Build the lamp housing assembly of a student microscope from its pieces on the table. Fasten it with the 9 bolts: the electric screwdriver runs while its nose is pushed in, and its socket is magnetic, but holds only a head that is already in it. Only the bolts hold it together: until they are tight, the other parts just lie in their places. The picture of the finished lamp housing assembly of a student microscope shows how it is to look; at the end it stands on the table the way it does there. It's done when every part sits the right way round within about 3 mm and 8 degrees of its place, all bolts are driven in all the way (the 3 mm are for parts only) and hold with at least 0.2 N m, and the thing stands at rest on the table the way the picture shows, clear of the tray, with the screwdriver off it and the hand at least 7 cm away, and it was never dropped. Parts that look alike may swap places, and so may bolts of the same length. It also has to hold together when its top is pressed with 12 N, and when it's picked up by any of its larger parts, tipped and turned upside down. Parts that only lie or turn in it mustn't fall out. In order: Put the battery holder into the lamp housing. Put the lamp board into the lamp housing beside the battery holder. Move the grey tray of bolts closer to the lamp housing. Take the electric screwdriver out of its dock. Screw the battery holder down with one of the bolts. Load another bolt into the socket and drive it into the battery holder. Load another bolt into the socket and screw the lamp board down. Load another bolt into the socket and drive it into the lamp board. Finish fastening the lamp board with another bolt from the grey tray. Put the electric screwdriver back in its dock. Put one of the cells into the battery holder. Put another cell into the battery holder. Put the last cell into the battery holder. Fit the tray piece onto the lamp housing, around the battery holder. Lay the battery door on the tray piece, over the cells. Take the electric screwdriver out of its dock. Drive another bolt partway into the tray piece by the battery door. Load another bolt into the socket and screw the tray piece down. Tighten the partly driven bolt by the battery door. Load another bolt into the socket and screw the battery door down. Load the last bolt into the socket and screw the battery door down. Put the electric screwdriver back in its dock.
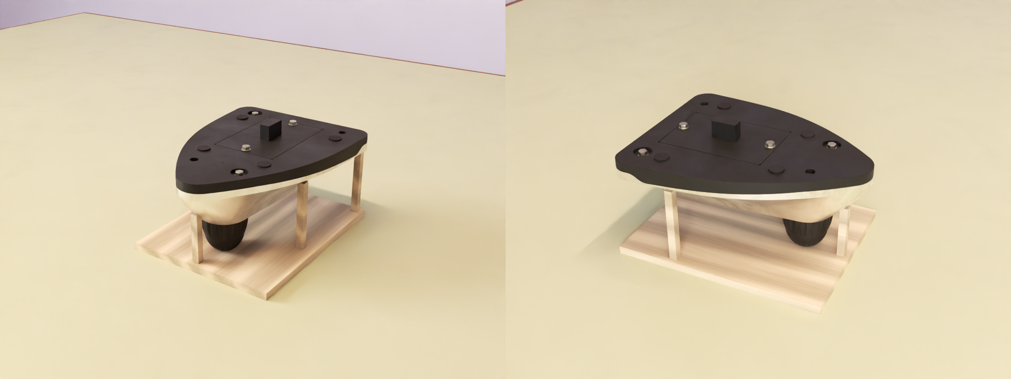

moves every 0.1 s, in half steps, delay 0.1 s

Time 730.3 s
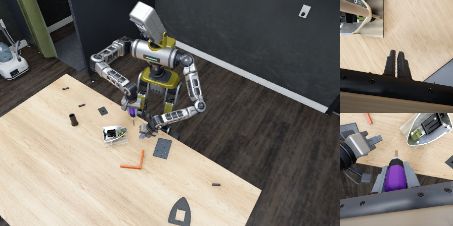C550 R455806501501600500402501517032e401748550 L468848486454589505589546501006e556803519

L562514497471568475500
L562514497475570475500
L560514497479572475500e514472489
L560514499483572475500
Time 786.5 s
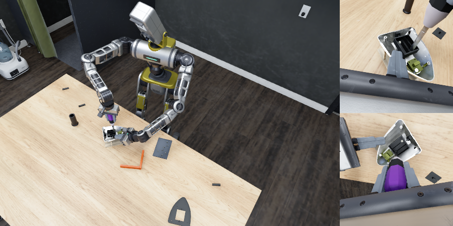C550 R421819498502600499402502517032e384756560 L426844485418549530535501594000e522804518

R498496500
R498496502
hold
hold
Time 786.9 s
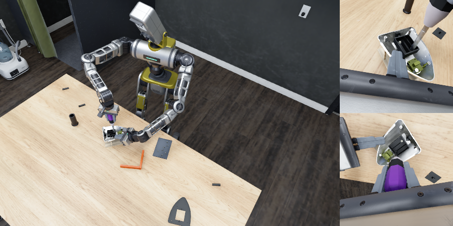C550 R421819498502600500402502517032e384756560 L426844485418549530535501594000e522804518

R500500500
hold
R500502500
hold
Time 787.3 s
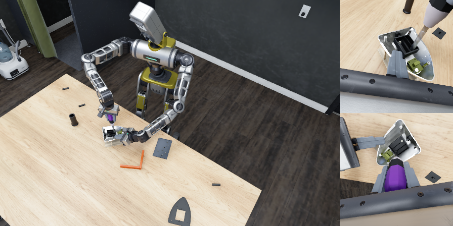C550 R421819498501600500402501517032e384756560 L426844485418549530535501594000e522804518

hold
hold
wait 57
R500500502
R500496502
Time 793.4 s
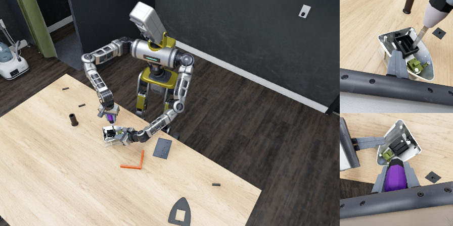C550 R421819498501600500402501517032e384756560 L426844485418549530535501594000e522804518

hold
R498496502
hold
hold
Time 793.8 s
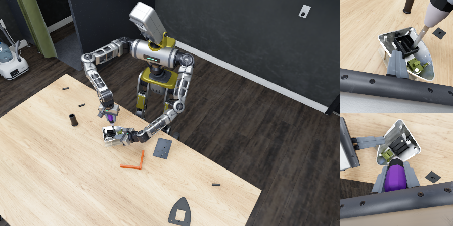C550 R421819498501600500402501517032e384756560 L426844485418549530535501594000e522804518

R500500500
R500502502
R500502502
hold
